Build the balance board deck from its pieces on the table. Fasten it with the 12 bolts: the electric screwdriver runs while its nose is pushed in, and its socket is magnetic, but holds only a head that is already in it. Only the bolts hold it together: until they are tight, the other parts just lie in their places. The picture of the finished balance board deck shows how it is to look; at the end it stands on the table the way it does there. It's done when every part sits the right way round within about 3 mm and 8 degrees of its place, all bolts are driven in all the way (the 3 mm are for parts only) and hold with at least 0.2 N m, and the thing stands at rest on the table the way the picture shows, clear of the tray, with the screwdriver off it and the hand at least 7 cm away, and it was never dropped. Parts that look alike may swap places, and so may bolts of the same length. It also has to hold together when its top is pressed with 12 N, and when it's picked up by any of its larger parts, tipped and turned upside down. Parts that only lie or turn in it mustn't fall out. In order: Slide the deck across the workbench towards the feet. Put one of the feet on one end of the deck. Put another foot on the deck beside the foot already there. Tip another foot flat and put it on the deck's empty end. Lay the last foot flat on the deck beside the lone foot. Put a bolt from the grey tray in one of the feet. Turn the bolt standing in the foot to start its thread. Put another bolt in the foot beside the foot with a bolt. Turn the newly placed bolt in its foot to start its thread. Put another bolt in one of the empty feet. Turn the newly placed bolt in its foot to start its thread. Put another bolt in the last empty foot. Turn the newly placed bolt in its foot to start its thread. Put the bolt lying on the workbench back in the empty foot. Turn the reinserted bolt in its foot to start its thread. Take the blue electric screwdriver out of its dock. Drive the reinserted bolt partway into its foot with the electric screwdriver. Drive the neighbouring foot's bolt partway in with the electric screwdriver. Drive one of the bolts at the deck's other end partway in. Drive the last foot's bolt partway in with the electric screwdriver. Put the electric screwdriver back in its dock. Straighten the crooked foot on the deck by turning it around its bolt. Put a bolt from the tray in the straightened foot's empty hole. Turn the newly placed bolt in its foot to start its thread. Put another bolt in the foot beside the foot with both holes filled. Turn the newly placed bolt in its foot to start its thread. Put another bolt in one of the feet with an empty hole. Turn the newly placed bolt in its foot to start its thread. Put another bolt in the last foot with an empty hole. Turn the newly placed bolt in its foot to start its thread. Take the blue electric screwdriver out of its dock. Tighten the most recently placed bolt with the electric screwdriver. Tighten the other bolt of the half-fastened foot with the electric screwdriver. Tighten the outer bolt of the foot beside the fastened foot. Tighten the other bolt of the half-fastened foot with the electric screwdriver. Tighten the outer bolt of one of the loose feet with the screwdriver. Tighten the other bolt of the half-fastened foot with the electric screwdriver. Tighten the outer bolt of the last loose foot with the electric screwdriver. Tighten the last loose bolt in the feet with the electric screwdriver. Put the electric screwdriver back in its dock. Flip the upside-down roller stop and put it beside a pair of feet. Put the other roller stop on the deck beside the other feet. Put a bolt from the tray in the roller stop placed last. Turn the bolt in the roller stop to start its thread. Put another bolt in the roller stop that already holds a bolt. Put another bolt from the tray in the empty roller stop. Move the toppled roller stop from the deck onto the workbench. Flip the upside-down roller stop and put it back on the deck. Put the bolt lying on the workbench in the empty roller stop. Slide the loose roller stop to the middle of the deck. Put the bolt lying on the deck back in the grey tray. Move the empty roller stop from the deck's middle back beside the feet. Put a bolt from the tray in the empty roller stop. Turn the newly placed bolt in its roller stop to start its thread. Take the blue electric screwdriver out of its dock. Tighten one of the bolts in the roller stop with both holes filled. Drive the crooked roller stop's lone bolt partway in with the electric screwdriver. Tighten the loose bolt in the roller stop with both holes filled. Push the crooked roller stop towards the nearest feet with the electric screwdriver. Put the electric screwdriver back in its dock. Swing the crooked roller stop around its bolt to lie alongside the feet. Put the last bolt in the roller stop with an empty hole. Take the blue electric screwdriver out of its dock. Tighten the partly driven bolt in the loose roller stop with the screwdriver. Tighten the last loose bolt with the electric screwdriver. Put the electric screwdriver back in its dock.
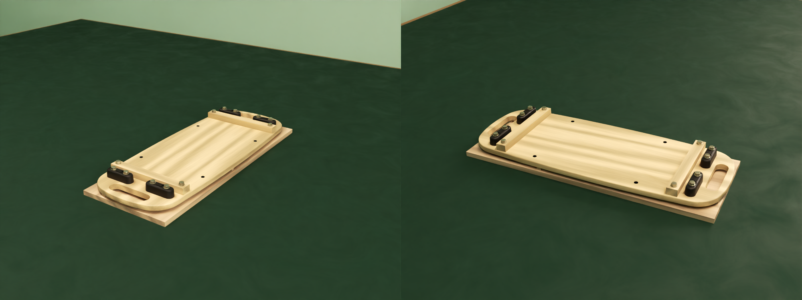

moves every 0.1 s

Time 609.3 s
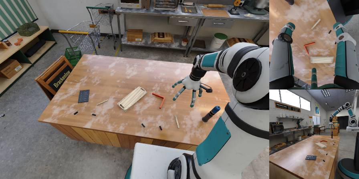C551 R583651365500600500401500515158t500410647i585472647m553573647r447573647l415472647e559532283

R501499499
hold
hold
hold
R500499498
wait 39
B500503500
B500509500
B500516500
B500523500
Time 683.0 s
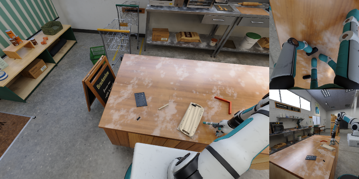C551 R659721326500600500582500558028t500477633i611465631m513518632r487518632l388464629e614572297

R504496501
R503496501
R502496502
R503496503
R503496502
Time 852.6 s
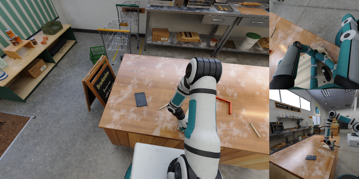C551 R604712324562564455449577539005t500490631i603467637m507509632r493508632l397467637e562572330

hold
hold
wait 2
R500500500
R500501500
hold
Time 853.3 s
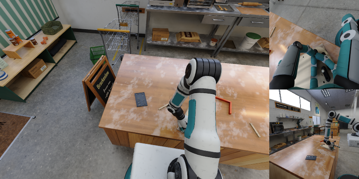C551 R604713324562564455449577539005t500490631i603467637m507509632r493508632l397467637e562573331

R500501499
R500501499
R500501500499500501500
R501501500
R501500499500500500500
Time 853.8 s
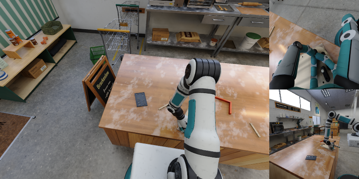C551 R604714324561564454448577538005t500490631i603467637m507509632r493508632l397467637e562574331

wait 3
Rl499500500
R500500499t500500501i502499499r501500500l498499499
Rt500498501i505498496m500501500r500501500l495498496
Rt500497501i508497493m500502500r499502500l492497493
Rt500497501i507497494m501502501r499503501
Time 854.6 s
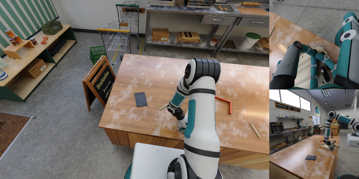C551 R604714324562564454448577538007t500489632i607465634m507509632r493509632l393465634e562574331

hold
hold
R500500500r499503501l499500499
hold
Rm500501500
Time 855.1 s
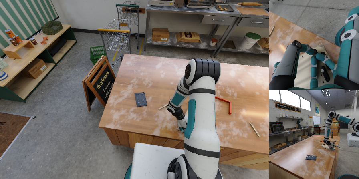C551 R604714324561564454448577538009t500487633i613463629m508510633r492509632l388463630e562574331

R500500500r499504502
hold
Rt500499500m501502501r499505503
Rt500498500m502503501r498506503
hold
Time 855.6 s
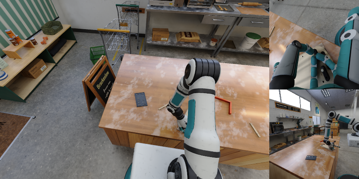C551 R604714324561564454448576538010t500486633i612463629m508511632r492510632l388463629e562574331

R500500499m502503501r498506503
R500500499r498507503
R500499499t500498500m502504501r497508503
Rt500499500
R500499499t500497500m503505500r496509502
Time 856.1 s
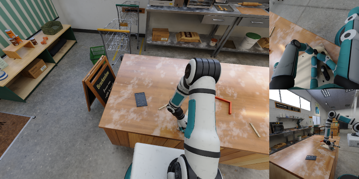C551 R604713324561565454448576538015t500484633i612463629m509513633r491513633l388463629e562573331

R500498499t500499500r497507502
R500497499t500497500m504506501r495509502
R501496499
R501494499r496506501
R501493499m500499500
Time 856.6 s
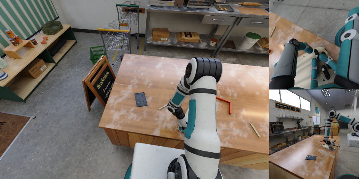C551 R604711324561565455448576538029t500481633i612463629m513519633r486521634l388463629e562571330

R500489499m499497499r501498499
R500486498r503495499
R500488499m499498500r503494499
R501495499m499499500r502496499
R501499499
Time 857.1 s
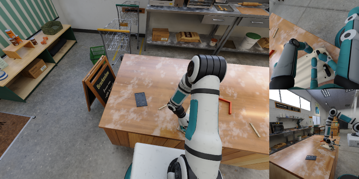C551 R604706324561564454448577538025t500480633i612463629m512517633r488517633l388463629e561567328

hold
hold
hold
R500499500503498506500t500503500m498497500r502497500
R499497501508495517500t500505497i499501501m497496497r503496497l501500501
R500496500511493525500t500511492i497501503m494491493r506491493l505502504
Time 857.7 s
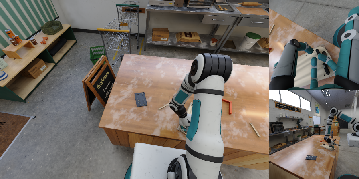C551 R603706324558570458442572539021t500482633i612463629m511515633r489515633l388464629e564562323

R500496500513493527500t500516487i494502505m490487488r510486488l506502505
R500497501512492525500t500511491i494502505m493491492r507490492l506502505
R500497501511490522500t500492507i503499497m503505505r497505505l496499497
R499498501510490519500m504507507
R499498502507489515500
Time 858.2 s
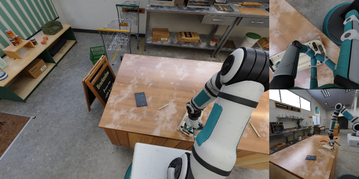C551 R602706326522596484411527537010t500487630i610464631m508510630r492510630l389464631e574549307

R499498502505487512500
R499499501505486510500
R499500501505486510500
R497502503504485509500
R496504504504484507500
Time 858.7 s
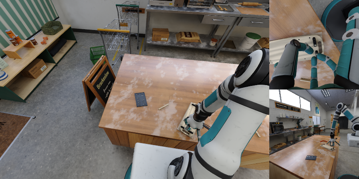C551 R600706329506600496401506514017t500483632i613463629m510513632r490513632l387464629e579547302

R497504503504488505500
R498502502503492504500
R499501501
hold
R500499499500499500500
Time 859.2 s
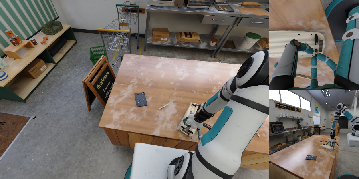C551 R599708330500600500400500501017t500483632i613463629m510513632r490513632l387464629e581548302

R500499499
hold
hold
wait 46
R501500498500504500500m499500500
R503504494501518502500t500501500
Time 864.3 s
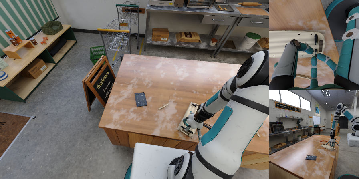C551 R599708330500600500400500503017t500483632i613463629m510513632r490513632l387464629e582548302

R504508490502531503500
R505509488502535503500
R504509489501532503500
R502509493500520502500
R501508498
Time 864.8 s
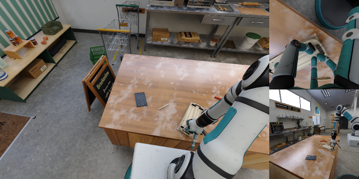C551 R601713325496600503415495553016t500484632i613463629m509513632r490513632l387464629e587551303

R500504500500501500500
hold
R500499499
hold
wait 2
R500501499
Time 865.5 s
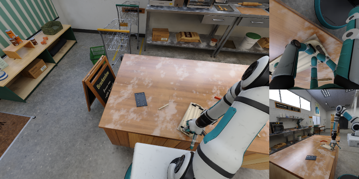C551 R601714325496600503416495554016t500484632i613463629m509513632r490513632l387464629e588552303

R501503499
R501504499
R501503499
R500502499
R500500499
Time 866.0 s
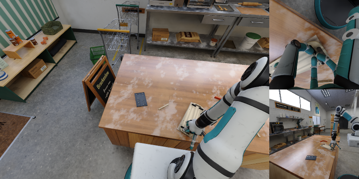C551 R602716325496600503416495554016t500484632i613463629m509513632r490513632l387464629e589554304

hold
Rt500501500m499499500r500499500
Rt500505500m497496500r502497500
hold
Rt500505500m497496500r503496500
Rt500505500m497496500r503496500
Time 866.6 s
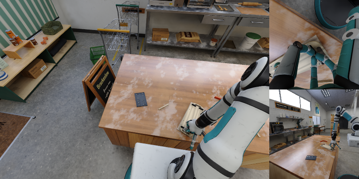C551 R602716325496600503416495554007t500490632i613463629m507509633r492510632l387464629e589554304

Rt500505500m497496500
Rt500505500m497495501r503496500
Rt500501498i499501501m499499498r501499498l501500500
Rt500500498i496501503r501499498l502500502
Ri495502504l503501502
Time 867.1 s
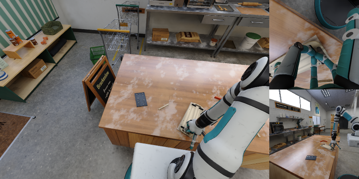C551 R602716325496600503416495554003t500492632i610464631m506507632r493509633l388464630e589554304

Ri495501504l505501504
Rm499500500l503501502
Ri498501502
Rl496499497
Ri499501501
